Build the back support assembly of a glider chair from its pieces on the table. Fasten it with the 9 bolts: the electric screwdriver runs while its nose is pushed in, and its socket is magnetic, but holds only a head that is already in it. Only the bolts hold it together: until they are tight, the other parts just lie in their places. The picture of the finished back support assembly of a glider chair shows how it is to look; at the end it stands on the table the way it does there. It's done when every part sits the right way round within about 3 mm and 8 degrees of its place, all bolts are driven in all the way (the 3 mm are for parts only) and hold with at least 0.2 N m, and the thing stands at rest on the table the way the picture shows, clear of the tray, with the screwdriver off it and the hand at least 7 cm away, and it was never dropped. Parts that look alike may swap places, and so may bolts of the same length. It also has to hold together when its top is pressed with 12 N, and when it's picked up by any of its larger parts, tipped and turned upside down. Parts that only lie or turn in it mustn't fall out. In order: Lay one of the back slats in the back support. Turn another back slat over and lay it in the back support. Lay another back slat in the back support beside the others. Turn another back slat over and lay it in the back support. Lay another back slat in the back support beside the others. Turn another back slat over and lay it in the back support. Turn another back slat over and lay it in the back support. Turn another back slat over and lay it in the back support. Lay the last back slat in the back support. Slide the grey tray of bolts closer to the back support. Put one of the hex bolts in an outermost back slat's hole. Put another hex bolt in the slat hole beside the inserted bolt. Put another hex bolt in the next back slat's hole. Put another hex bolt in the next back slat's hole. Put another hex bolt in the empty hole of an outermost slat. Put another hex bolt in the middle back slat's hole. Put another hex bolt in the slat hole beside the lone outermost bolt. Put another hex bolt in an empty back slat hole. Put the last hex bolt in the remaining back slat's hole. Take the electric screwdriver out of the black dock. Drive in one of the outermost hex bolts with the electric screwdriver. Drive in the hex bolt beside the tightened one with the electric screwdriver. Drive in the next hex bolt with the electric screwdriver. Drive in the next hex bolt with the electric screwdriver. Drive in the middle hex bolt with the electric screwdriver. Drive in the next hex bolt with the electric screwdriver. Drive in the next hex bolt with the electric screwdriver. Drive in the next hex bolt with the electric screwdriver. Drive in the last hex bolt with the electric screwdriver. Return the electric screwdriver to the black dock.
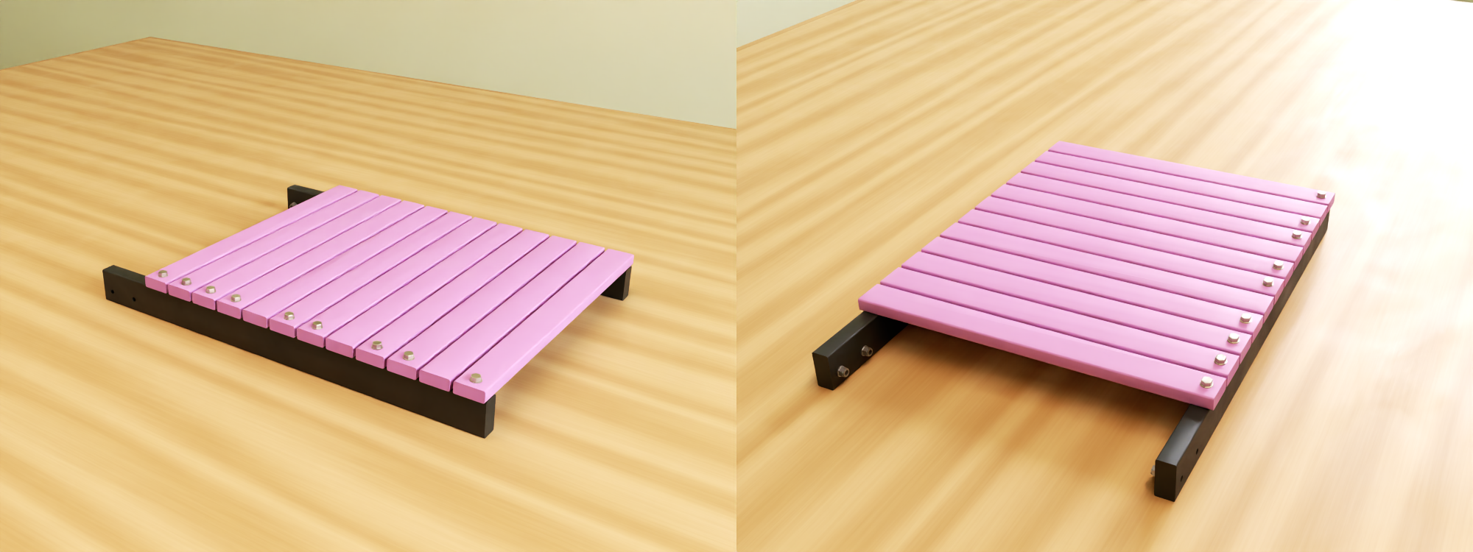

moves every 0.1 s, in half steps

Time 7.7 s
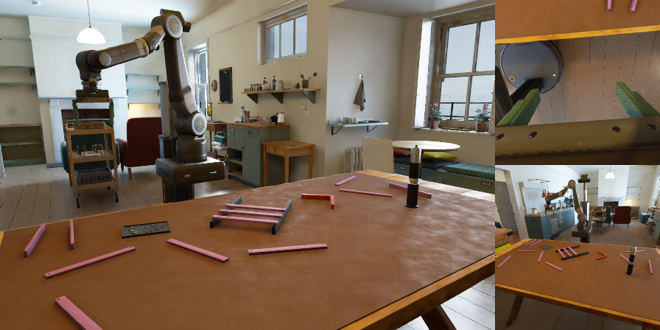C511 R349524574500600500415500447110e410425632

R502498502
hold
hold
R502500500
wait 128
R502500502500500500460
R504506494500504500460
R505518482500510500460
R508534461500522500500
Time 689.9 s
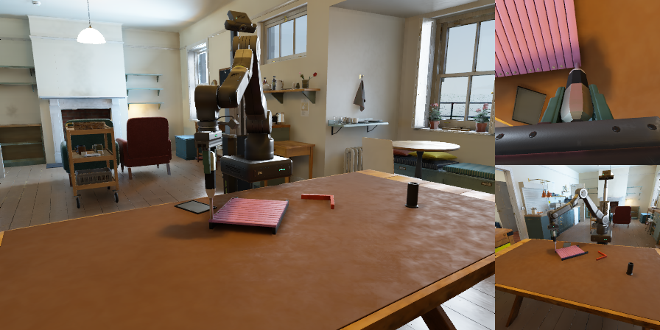C511 R464559517500600499471499404033e495454592

R510496529482500505500
R513496541472500508500
R513502547468500508500
R511508547470500506500
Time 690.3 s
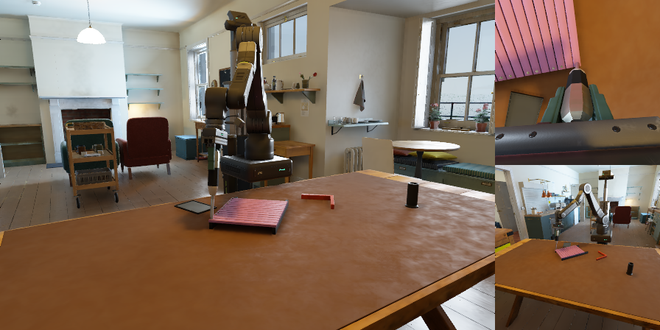C511 R466559526494597478472477407033e498444603

R509508544472500506500
R508504534480500505500
R505494520490500503500
R502482506500500500500
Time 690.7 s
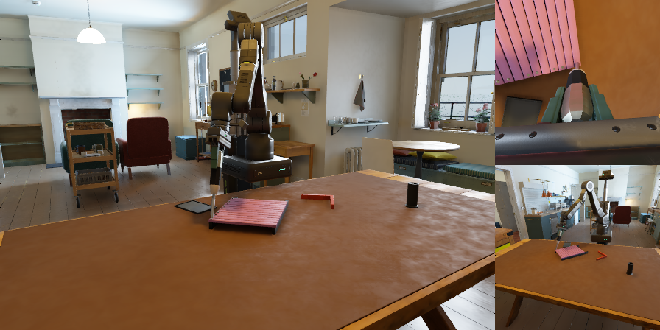C511 R468560531491594466473465410033e499439610

R500474498504500498500
R508470498506500498500
R520468505506500500500
R545466511504500500500
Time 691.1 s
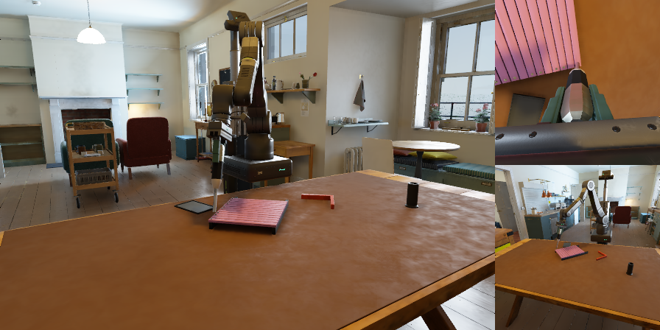C511 R470554531492595470472469409033e500437612

R567466518504500500500
R587468521506500498500
R599472520506500498500
R608476522504498498500
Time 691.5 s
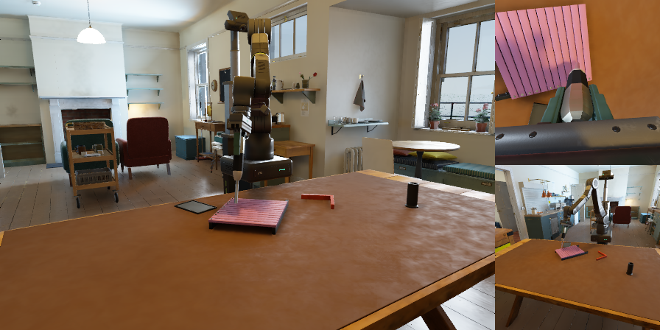C511 R490548535493596474472473408033e508433619

R612478523504498498500
R610478525504500498500
R610478525504500498500
R610480525504500498500
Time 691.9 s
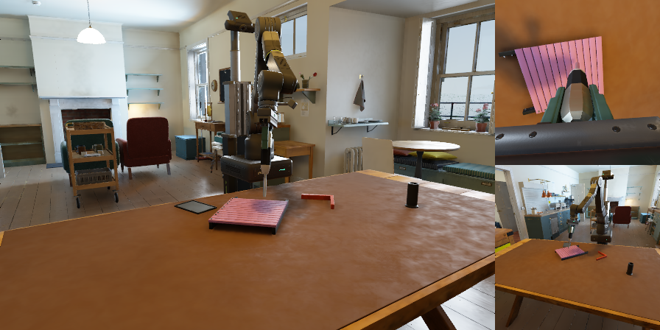C511 R513544540494597477472477407033e517430625

R610482523504500500500
R608482524504500500500
R608482526504500498500
R606484526504500498500
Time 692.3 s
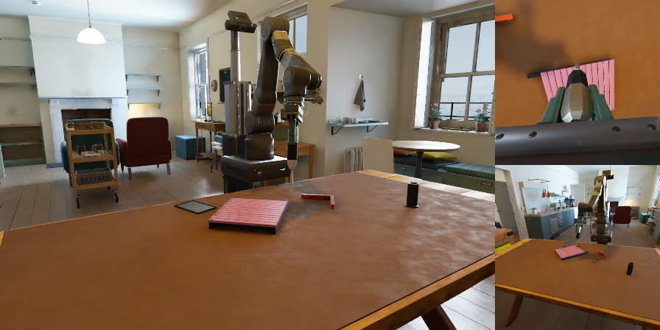C511 R537541545495598481472480406033e525430629

R606486524504500498500
R604488524504500498500
R604486524504500498500
R606488524
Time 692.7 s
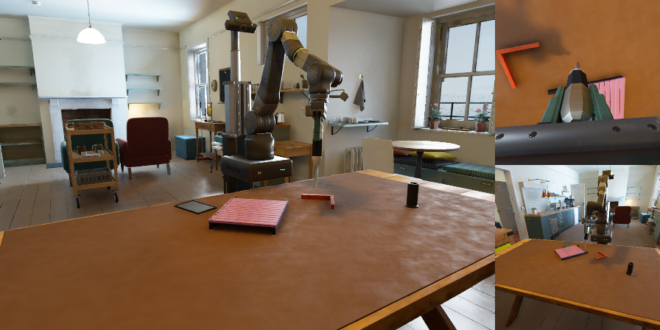C511 R559539549495599483472483406033e533431631

R610490523504500498500
R610490525
R610490525504498498500
R608490524504498498500
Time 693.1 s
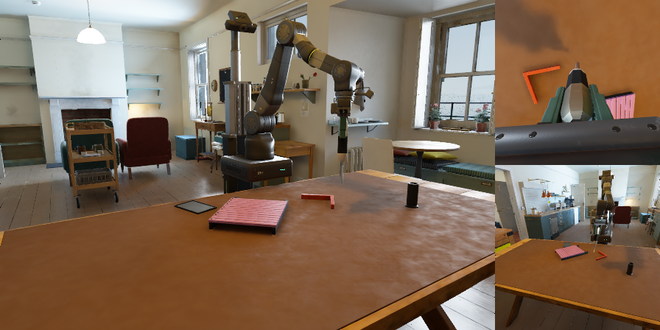C511 R583537555496599486472486405033e542433631

R608488522504500498500
R608488522504500498500
R608488522504500498500
R605490520504500498500
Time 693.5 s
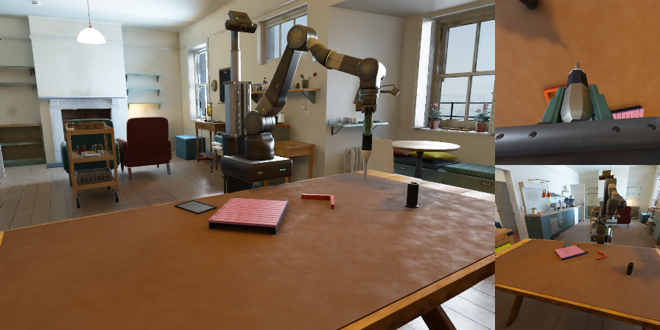C511 R606535559497599490472489405033e553438631

R603492520504500498500
R604492524504500498500
R606490526504500498500
R606492528504500498500
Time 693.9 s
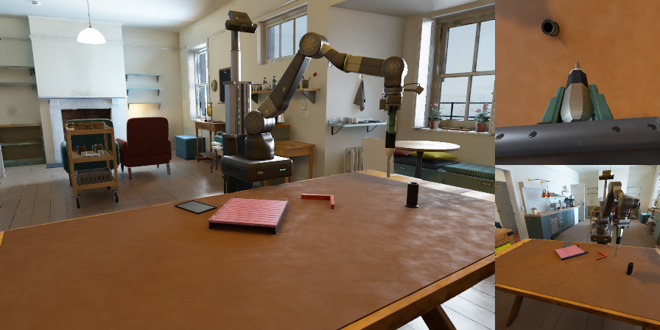C511 R629534564498600493471492404033e566446630

R604496528506500498500
R602502526506500496500
R596506522506500496500
R569524514506500498500
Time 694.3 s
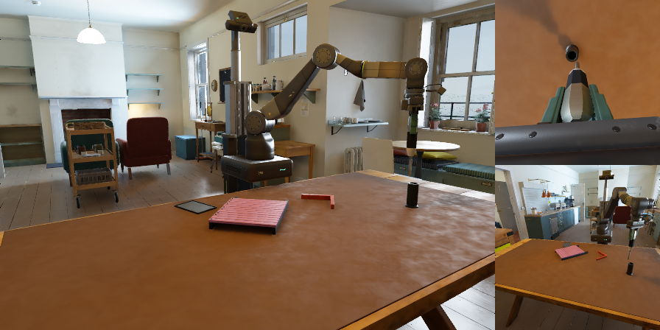C511 R651536569499600497471497404033e579458629

R539546508506500498500
R512562501
R500566500
R496562500
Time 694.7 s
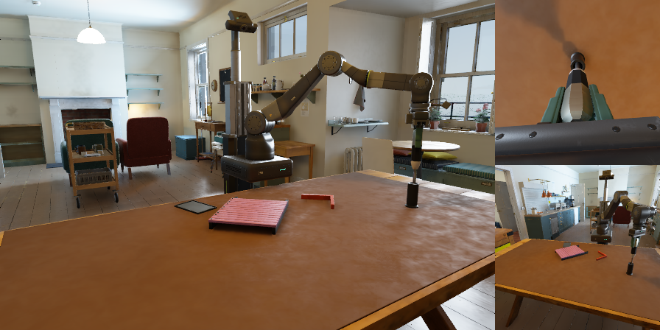C511 R655550570500600499471499404033e585465627

R496556500
R498542498
R498526498
R496510500
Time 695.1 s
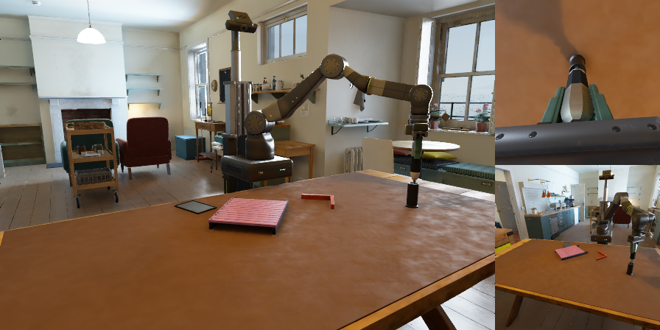C511 R655559569500600499471499404033e587469625

hold
hold
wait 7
R496498502
R494502504
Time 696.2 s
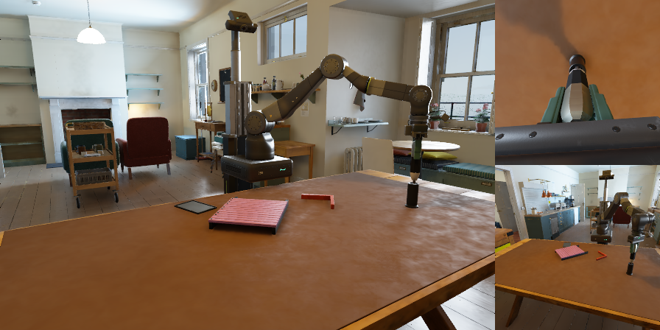C511 R655559569500600499471499404033e587469625

R494504504
R496502502
R498502502
R498502502
